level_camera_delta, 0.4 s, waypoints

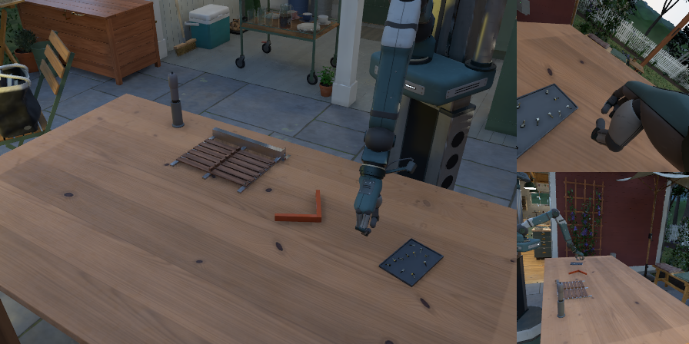R 274 810 938, 13 99 -11, -57 -2 -82, 5, tips 17 33 106, 18 62 108, 6 44 74. Base. Camera 880, -1 55 83, 100 1 0

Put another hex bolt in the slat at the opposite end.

R563520480500488500499t500500501i500500500m500500500 B500500500
